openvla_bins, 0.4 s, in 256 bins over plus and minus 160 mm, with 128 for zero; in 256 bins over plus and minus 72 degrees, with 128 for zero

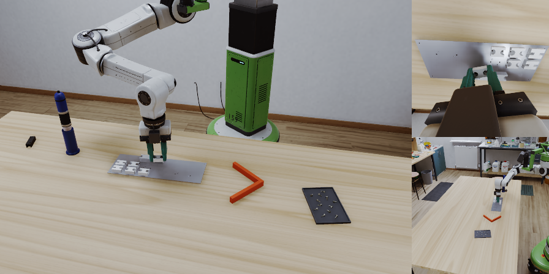R -155 62 1162, 2 85 53, -100 4 -3, 31. Base. Camera 721, 0 -85 -53

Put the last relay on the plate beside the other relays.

103 138 132 128 144 138 56 128 128 128
